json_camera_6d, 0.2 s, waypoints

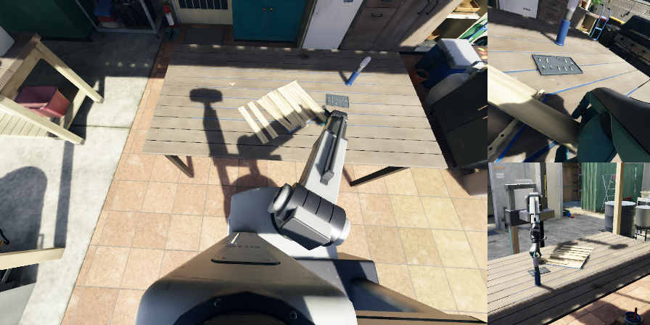R 524 -255 1032, -16 16 97, 86 -46 21, 25, tips 16 17 107, 16 78 105, 6 36 85, -8 30 74, -18 31 66. Base. Camera 884, 0 -36 -93
{"arm": {"position": [0.524, -0.255, 1.032], "rotation": [-0.484, -0.873, 0.063, 0.860, -0.462, 0.215], "gripper": 0.025, "thumb": [0.016, 0.017, 0.107], "index": [0.016, 0.078, 0.105], "middle": [0.006, 0.036, 0.085], "ring": [-0.008, 0.030, 0.074], "little": [-0.018, 0.031, 0.066]}, "base": [0.000, 0.000, 0.000]}

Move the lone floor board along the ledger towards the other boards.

{"arm": {"position": [0.524, -0.259, 1.024], "rotation": [-0.480, -0.875, 0.063, 0.863, -0.458, 0.213], "gripper": 0.025, "thumb": [0.016, 0.018, 0.107], "index": [0.016, 0.078, 0.105], "middle": [0.006, 0.036, 0.085], "ring": [-0.008, 0.031, 0.077], "little": [-0.018, 0.032, 0.071]}, "base": [0.000, 0.000, 0.000]}
